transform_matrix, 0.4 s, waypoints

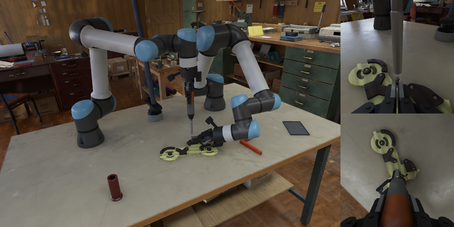R 425 29 1043, 1 1 -100, -79 61 0, 35. L 444 46 832, -71 -61 -35, -65 76 0, 2. Camera 1285 -443 1445, -83 35 -44, 42 90 -7
right matrix: -0.608 -0.794 0.010 0.425 -0.794 0.608 0.009 0.029 -0.014 -0.003 -1.000 1.043; gripper: 0.035
left matrix: -0.265 -0.648 -0.714 0.444 -0.223 0.761 -0.609 0.046 0.938 -0.002 -0.346 0.832; gripper: 0.002

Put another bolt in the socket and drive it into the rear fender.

right matrix: -0.653 -0.758 0.011 0.425 -0.757 0.653 0.008 0.028 -0.013 -0.003 -1.000 1.032; gripper: 0.001
left matrix: -0.266 -0.648 -0.713 0.444 -0.223 0.761 -0.609 0.046 0.938 -0.003 -0.347 0.833; gripper: 0.000
